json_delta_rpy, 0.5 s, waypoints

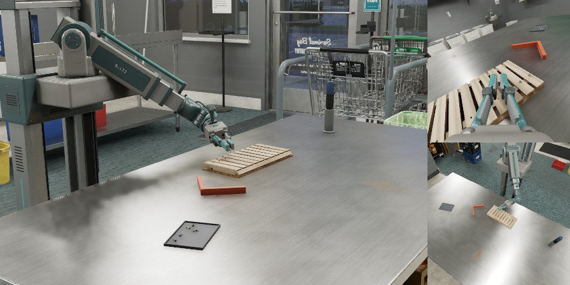R 567 182 68, 84 -50 -22, -54 -82 -19, 6. Base. Camera 1687 -1411 578, -58 78 -25, 81 59 -1

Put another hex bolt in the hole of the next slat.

{"arm": {"position": {"x": -7.6, "y": 19.5, "z": -9.6}, "rotation": {"roll": -7.3, "pitch": 1.6, "yaw": 0.9}, "grip": 0.00}}
